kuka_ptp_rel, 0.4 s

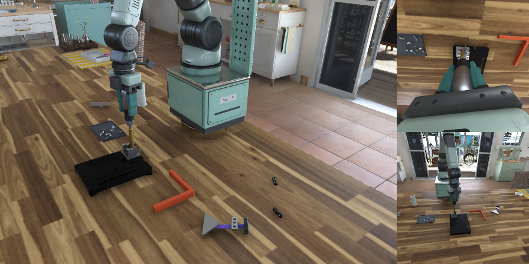R joints -9 25 5 132 -6 23 5, 342 49 192, 1 0 -100, -23 97 0, 34. Camera 705 935 613, -51 -71 -47, -81 58 1

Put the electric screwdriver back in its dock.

PTP_REL {A1 4.00, A2 -5.92, A3 -0.12, A4 -0.81, A5 2.09, A6 6.60, A7 -2.20}
GRIP(0.0)
